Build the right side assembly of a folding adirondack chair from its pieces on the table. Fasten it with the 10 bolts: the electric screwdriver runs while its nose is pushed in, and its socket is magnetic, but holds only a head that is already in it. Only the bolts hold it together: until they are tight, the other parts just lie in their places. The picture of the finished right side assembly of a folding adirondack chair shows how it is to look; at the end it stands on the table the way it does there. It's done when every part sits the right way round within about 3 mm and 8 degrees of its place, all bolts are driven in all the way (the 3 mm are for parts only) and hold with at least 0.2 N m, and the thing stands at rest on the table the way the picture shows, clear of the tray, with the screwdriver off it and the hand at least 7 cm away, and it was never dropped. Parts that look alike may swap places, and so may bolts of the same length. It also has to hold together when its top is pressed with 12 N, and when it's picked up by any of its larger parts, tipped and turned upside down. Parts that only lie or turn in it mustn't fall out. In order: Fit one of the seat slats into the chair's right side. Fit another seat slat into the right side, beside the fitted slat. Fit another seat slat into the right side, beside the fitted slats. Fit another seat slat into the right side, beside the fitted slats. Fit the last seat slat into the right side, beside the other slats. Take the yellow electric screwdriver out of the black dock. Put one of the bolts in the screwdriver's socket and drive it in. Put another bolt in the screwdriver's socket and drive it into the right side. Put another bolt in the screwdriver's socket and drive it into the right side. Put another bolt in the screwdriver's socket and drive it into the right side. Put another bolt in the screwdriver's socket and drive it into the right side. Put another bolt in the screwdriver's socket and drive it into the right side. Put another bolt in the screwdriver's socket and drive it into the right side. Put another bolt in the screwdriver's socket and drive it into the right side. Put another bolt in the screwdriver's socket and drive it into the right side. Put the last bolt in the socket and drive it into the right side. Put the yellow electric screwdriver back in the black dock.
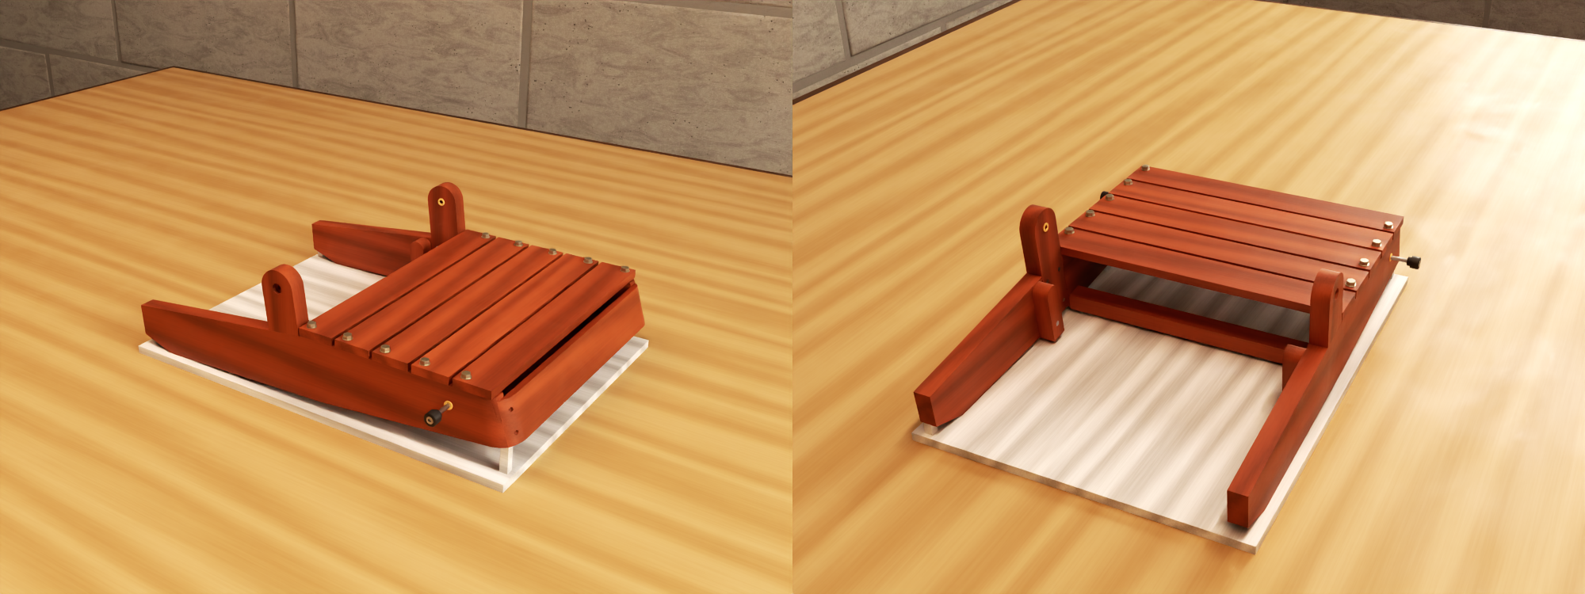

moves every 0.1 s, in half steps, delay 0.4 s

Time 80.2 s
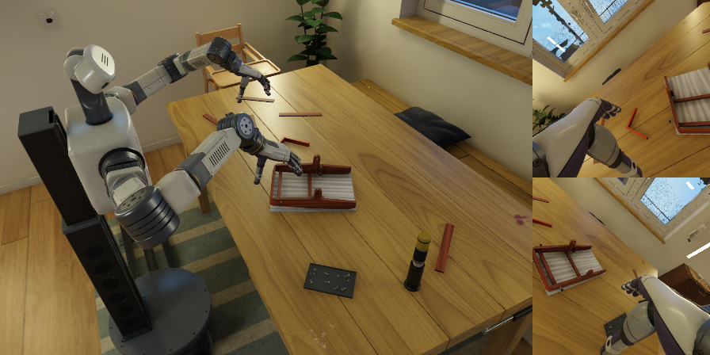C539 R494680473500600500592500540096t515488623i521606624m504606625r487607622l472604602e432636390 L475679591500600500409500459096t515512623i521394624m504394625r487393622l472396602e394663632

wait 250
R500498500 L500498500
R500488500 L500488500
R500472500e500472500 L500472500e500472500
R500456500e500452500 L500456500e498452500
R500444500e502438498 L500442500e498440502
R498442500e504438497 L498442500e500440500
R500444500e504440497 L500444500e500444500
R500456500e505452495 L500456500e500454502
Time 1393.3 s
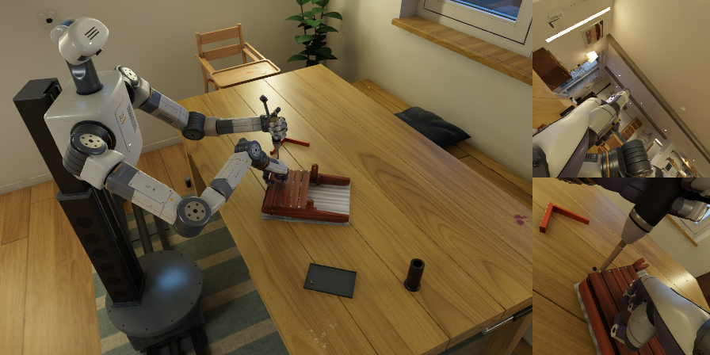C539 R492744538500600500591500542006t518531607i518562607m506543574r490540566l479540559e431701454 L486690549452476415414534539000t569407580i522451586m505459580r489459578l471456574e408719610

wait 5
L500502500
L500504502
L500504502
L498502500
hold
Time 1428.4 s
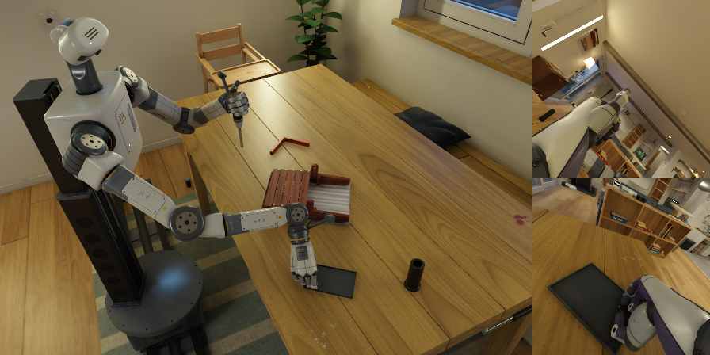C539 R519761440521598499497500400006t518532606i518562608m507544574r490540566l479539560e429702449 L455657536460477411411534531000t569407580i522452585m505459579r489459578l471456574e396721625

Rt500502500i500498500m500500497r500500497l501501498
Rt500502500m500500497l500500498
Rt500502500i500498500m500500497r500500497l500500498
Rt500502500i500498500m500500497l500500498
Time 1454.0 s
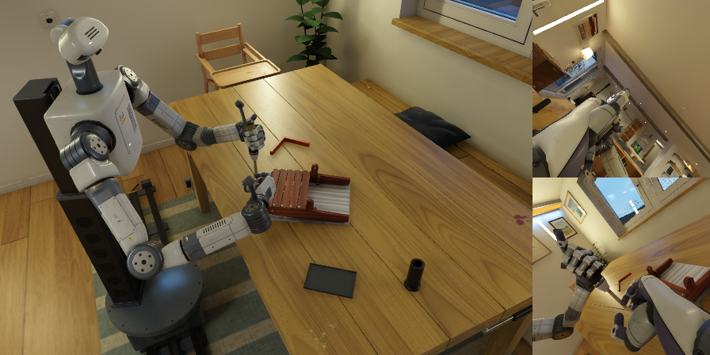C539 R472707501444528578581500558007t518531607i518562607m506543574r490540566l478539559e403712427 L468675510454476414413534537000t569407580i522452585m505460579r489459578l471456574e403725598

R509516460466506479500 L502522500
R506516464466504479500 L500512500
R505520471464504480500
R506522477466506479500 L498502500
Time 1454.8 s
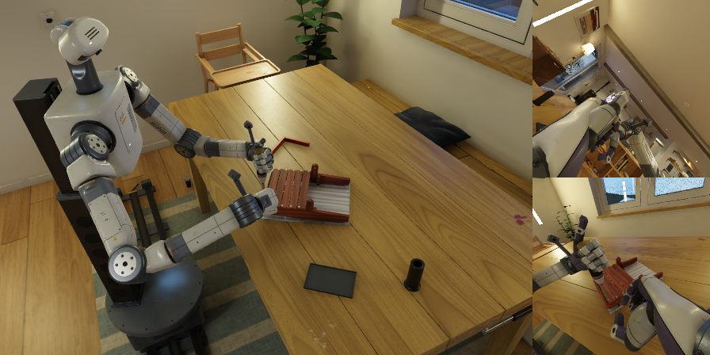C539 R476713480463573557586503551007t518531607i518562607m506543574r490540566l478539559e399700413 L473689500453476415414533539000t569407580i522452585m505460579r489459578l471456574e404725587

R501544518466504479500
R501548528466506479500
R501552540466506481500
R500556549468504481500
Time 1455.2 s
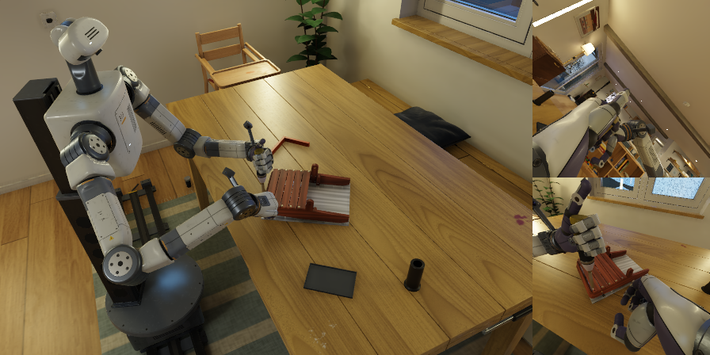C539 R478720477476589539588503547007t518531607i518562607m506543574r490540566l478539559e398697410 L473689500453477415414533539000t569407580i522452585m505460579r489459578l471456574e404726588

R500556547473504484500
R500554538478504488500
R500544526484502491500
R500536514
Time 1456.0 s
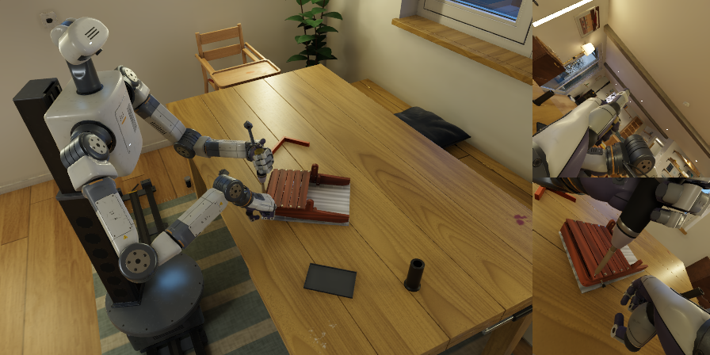C539 R479740489499600501591500542007t518531607i518562607m506543574r490540566l478539559e401706419 L473689500453477415414533539000t569407580i522452585m505460579r489459578l471456574e404726587

hold
hold
hold
hold
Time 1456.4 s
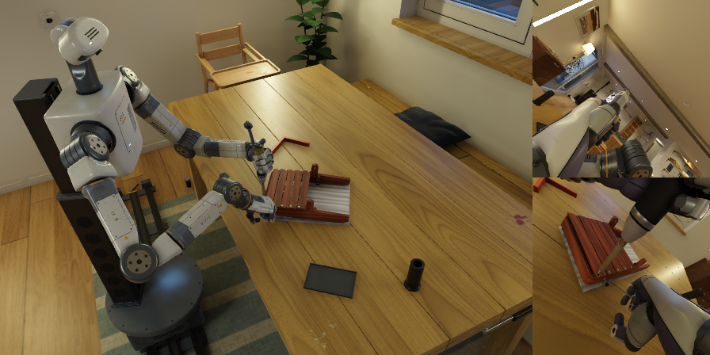C539 R479744489500600500591500542007t518531607i518562607m506543574r490540566l478539559e400707420 L473689500453477415414533539000t569407580i522452585m505460579r489459578l471456574e404726588

hold
hold
hold
hold
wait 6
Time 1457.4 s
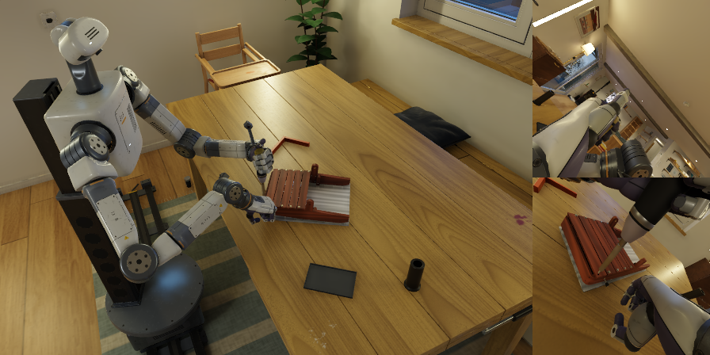C539 R479744489500600500591500542007t518531607i518562607m506543574r490540566l478539559e400707419 L473689500453477415414533539000t569407580i522452585m505460579r489459578l471456574e404726588

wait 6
L500500500
L500502500
L502506500
L502508500
L502508500
L500504500
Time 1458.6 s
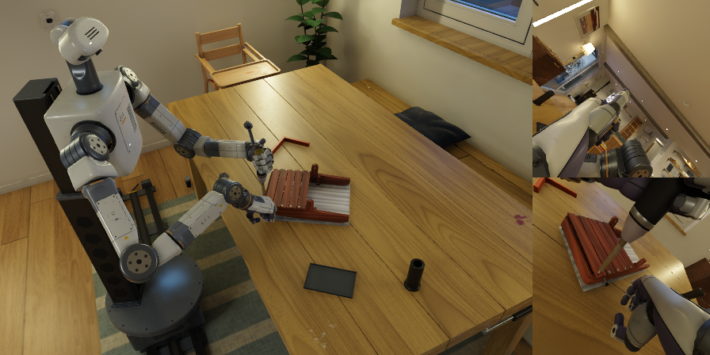C539 R479744489500600500591500542007t518531607i518562607m506543574r490540566l478539559e400707419 L473689500453477415414533539000t569407580i522452585m505460579r489459578l471456574e404726587

L498502500
hold
hold
hold
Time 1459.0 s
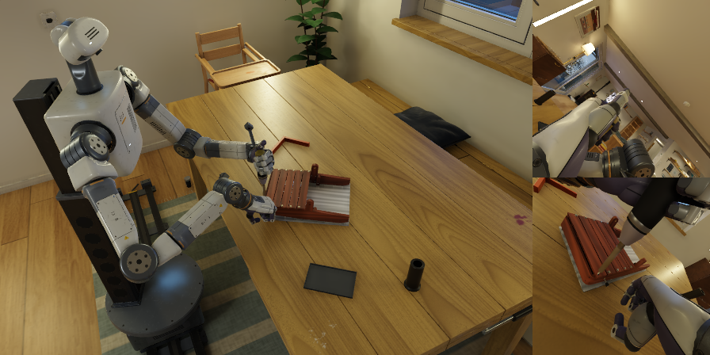C539 R479744489500600500591500542007t518531607i518562607m506543574r490540566l478539559e400707419 L473691500453477415414533539000t569407580i522452585m505460579r489459578l471456574e404726587

hold
hold
hold
L502500500
L504504499
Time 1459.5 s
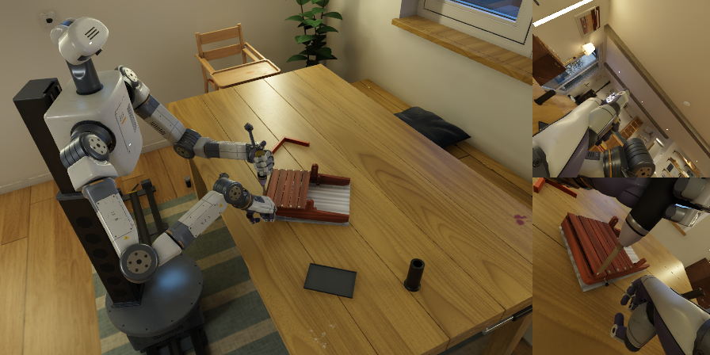C539 R479744489500600500591500542007t518531607i518562607m506543574r490540566l478539559e400707419 L473691500453477415414533539000t569407580i522452585m505460579r489459578l471456574e404726587

L504504499500502498500
L500504500
hold
hold
L498498500
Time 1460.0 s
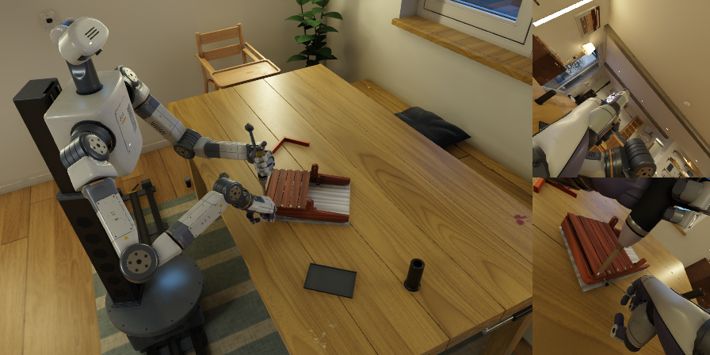C539 R479743489500600500591500542007t518531607i518562607m506543574r490540566l478539559e400707419 L474692500453476415414533539000t569407580i522452585m505460579r489459578l471456574e404726587

hold
hold
hold
hold
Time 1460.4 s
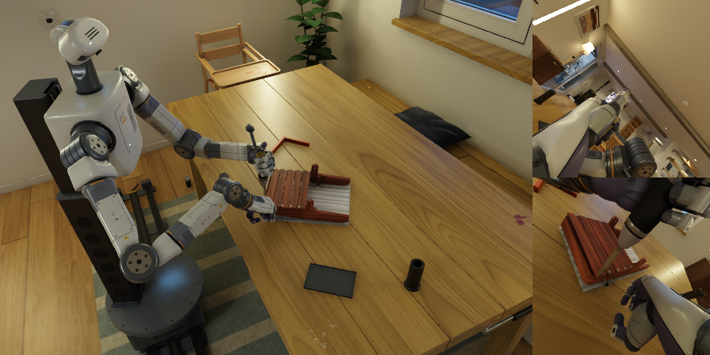C539 R479743489500600500591500542007t518531607i518562607m506543574r490540566l478539559e400707419 L473692500452476416414534539000t569407580i522452585m505460579r489459578l471456574e404725586

hold
L498500500
L498502500
L498504500
hold
L500502498
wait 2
L500502500
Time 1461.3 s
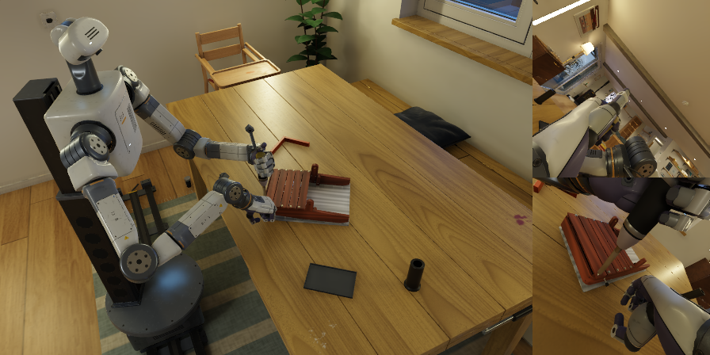C539 R479744489500600500591500542007t518531607i518562607m506543574r490540566l478539559e400707419 L473693500452476416414534539000t569407580i522452585m505460579r489459578l471456574e404726586

hold
L500504500
L500504500
L500506500
L500508500i500502497
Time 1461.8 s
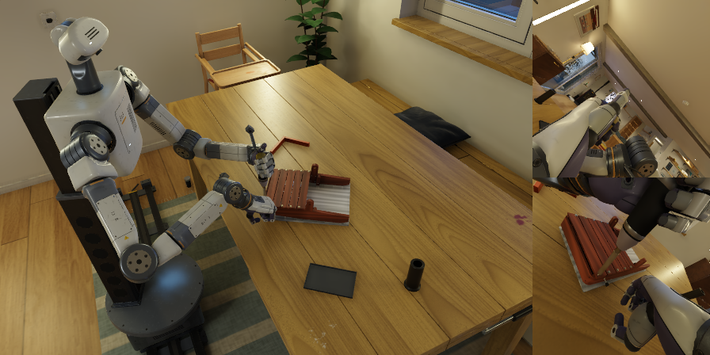C539 R479744489500600500591500542007t518531607i518562607m506543574r490540566l478539559e400707419 L473693500452477416414534539000t569407580i522452585m505460579r489459578l471456574e404726586

hold
L500508500
hold
hold
L502508502
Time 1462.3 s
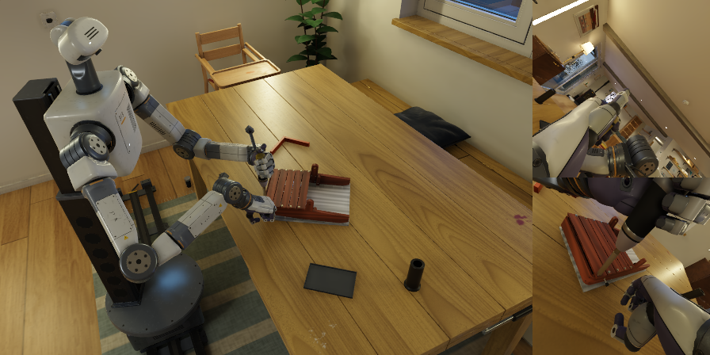C539 R479743489500600500591499542007t518531607i518562607m506543574r490540566l478539559e400707419 L473694500452477416415534540000t569407580i522452585m505460579r489459578l471456574e404726586

hold
hold
L502508500
hold
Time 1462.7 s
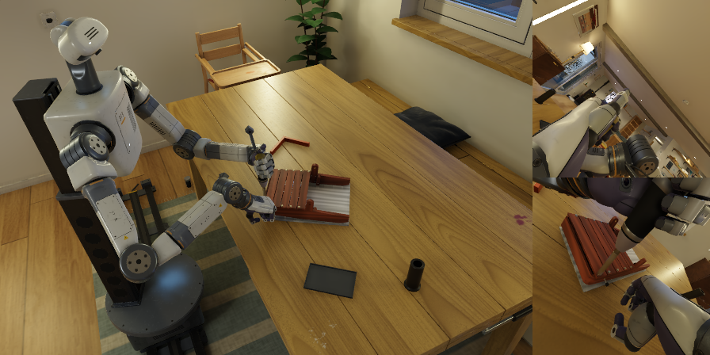C539 R479743489500600500591499542007t518531607i518562607m506543574r490540566l478539559e400707419 L473694500452477415415534540000t569407580i522452585m505460579r489459578l471456574e404726586

hold
hold
hold
hold
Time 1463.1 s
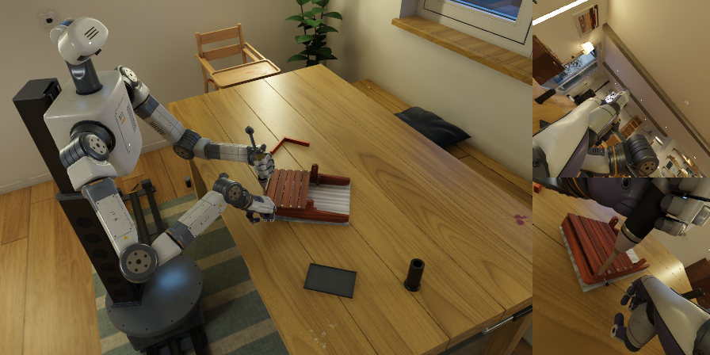C539 R479743489500600500591499542007t518531607i518562607m506543574r490540566l478539559e400707419 L473694500452477416415534540000t569407580i522452585m505460579r489459578l471456574e404726586

hold
hold
L502508502
hold
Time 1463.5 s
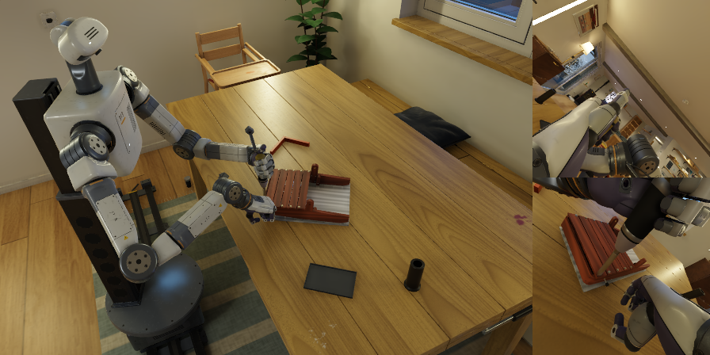C539 R479743489500600500591499542007t518531607i518562607m506543574r490540566l478539559e400707419 L473695500452477415415534540000t569407580i522452585m505460579r489459578l471456574e404726586

hold
hold
hold
L502508502
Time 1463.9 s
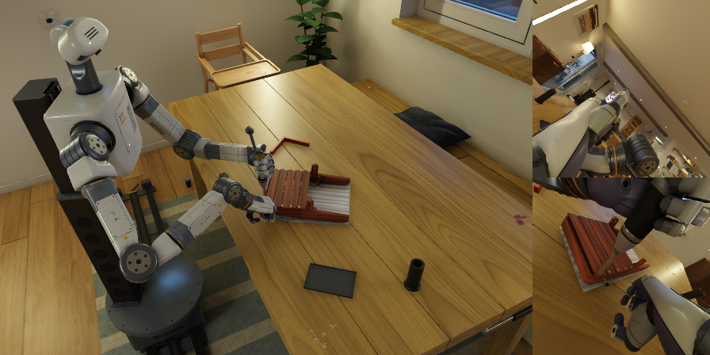C539 R479743489500600500591499542007t518531607i518562607m506543574r490540566l478539559e400707419 L473695500452477415415534540000t569407580i522452585m505460579r489459578l471456574e404726586

hold
hold
hold
hold
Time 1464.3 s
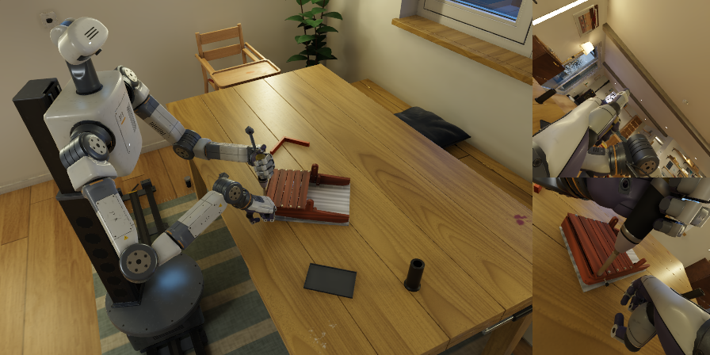C539 R479743489500600500591499542007t518531607i518562607m506543574r490540566l478539559e400707419 L473695500452477415415534540000t569407580i522452585m505460579r489459578l471456574e404726586

hold
hold
hold
hold
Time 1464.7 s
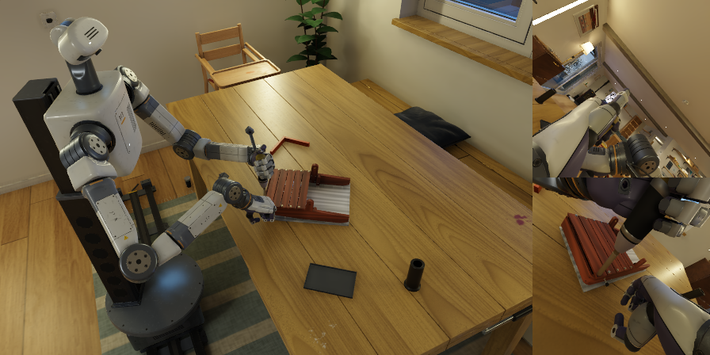C539 R479743489500600500591499542007t518531607i518562607m506543574r490540566l478539559e400707419 L473695500452477415415534540000t569407580i522452585m505460579r489459578l471456574e404726586

hold
hold
hold
hold
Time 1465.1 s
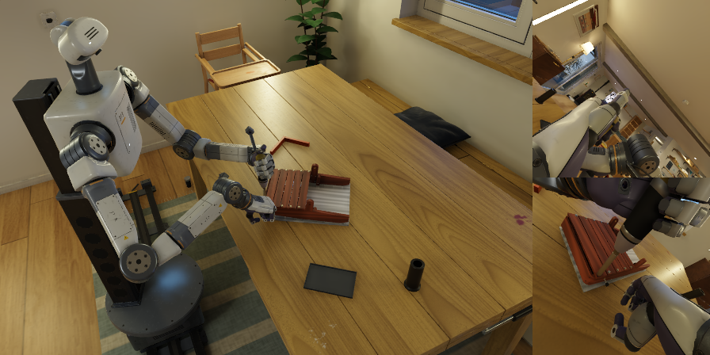C539 R479743489500600500591499542007t518531607i518562607m506543574r490540566l478539559e400707419 L473695500452477415415534540000t569407580i522452585m505460579r489459578l471456574e404726586

hold
L502508500
hold
hold
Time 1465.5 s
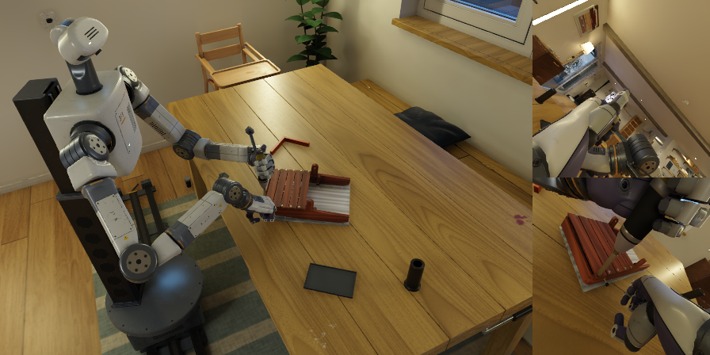C539 R479743489500600500591499542007t518531607i518562607m506543574r490540566l478539559e400707419 L473695500452477416415534540000t569407580i522452585m505460579r489459578l471456574e404726586

hold
hold
hold
hold
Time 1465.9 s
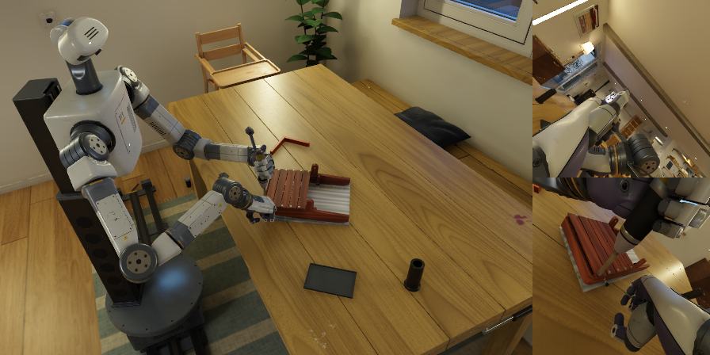C539 R479743489500600500591499542007t518531607i518562607m506543574r490540566l478539559e400707419 L473695500452477415415534540000t569407580i522452585m505460579r489459578l471456574e404726585

hold
L502508502
hold
hold
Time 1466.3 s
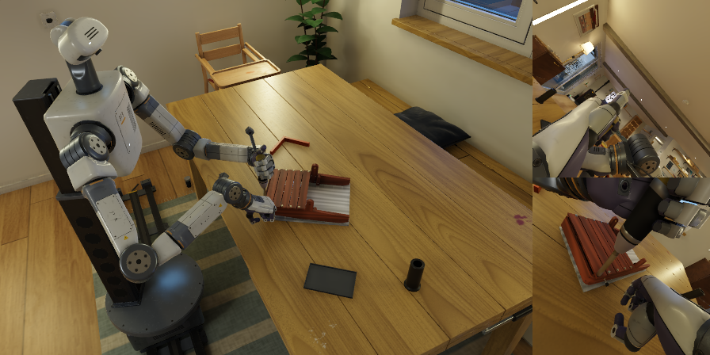C539 R479743489500600500591499542007t518531607i518562607m506543574r490540566l478539559e400707419 L473695500452477415415534540000t569407580i522452585m505460579r489459578l471456574e404726586

hold
hold
hold
hold
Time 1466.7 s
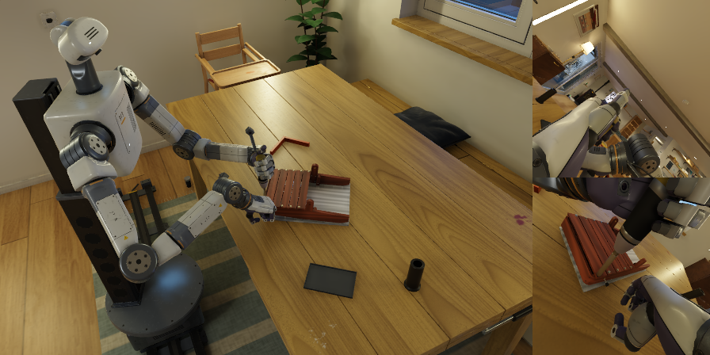C539 R479743489500600500591499542007t518531607i518562607m506543574r490540566l478539559e400707419 L473695500452477415415534540000t569407580i522452585m505460579r489459578l471456574e404726586

hold
L502508500
hold
hold
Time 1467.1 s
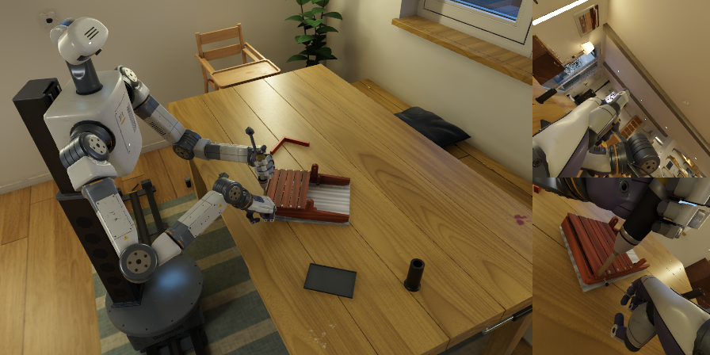C539 R479743489500600500591499542007t518531607i518562607m506543574r490540566l478539559e400707419 L473695500452477415415534540000t569407580i522452585m505460579r489459578l471456574e404726585

L500508502
hold
Lm500500494
hold
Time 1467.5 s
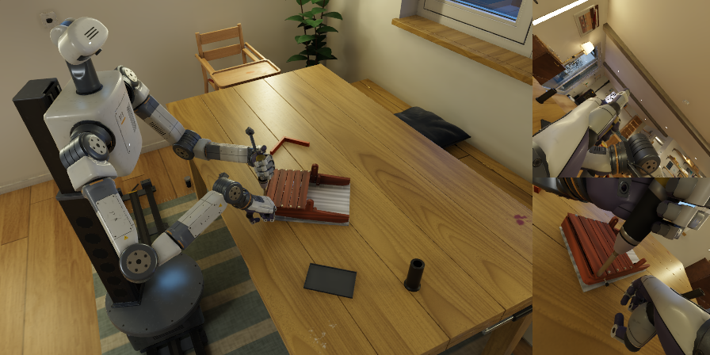C539 R479743489500600500591499542007t518531607i518562607m506543574r490540566l478539559e400707419 L473696500452477415415534540000t569407580i522452585m505460579r489459578l471456574e404726585

L502508500
hold
hold
hold
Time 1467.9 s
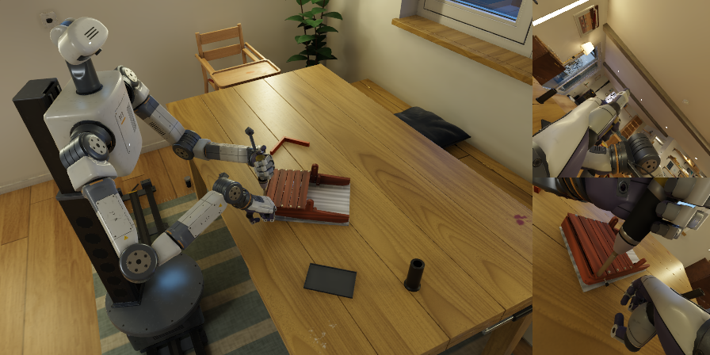C539 R479743489500600500591499542007t518531607i518562607m506543574r490540566l478539559e400707419 L473696500452477415415534539000t569407580i522452585m505460579r489459578l471455574e403726586

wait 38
L502506502
R500496500 L500502502
R500490500 L500496502
R502484500 L502488502
R502478502 L502480500e506496509
R502470500 L500466500
R500462500 L498462500
